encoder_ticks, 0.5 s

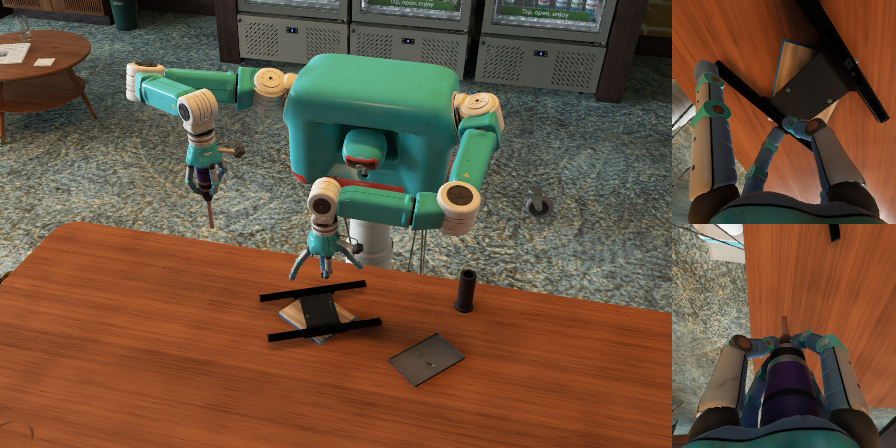R joints 70 85 -48 125 106 -98 97, 356 -329 261, -2 0 -100, 78 -63 -2, 23, tips 0 -16 122, 18 0 122, 0 21 122, -18 0 122. L joints 77 16 -67 88 -105 95 113, 409 -21 108, -1 0 -100, 88 48 0, 3, tips 0 7 123, 85 0 118, 0 -9 124, -79 0 120. Torso joints 411. Base. Camera 1626 329 1156, -79 -21 -58, -26 96 1
2841,3014,1499,3467,3252,933,3151,23,0,-16,122,18,0,122,0,21,122,-18,0,122,2927,2227,1282,3046,856,3125,3331,3,0,7,123,85,0,118,0,-9,124,-79,0,120,411,0,0,2048

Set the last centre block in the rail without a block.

2842,3015,1500,3467,3254,932,3151,8,0,7,108,-20,5,87,0,-19,89,18,6,93,2891,2149,1224,2981,803,3063,3331,0,0,0,120,87,0,116,0,2,118,-79,0,120,411,0,0,2048
